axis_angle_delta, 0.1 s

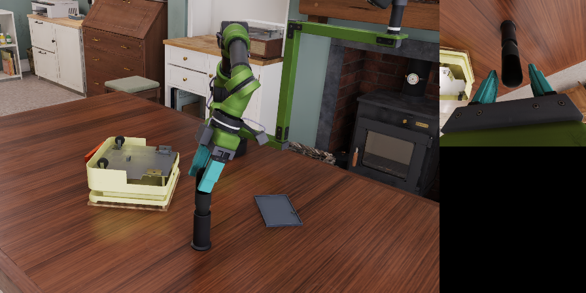R 464 325 936, 33 -18 -93, 49 87 0, 60. Camera 1057 870 1362, -70 -59 -40, -66 75 5

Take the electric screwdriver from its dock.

position: -0.1 0.0 -1.6; rotation: 0.99 0.07 -0.09 0.1
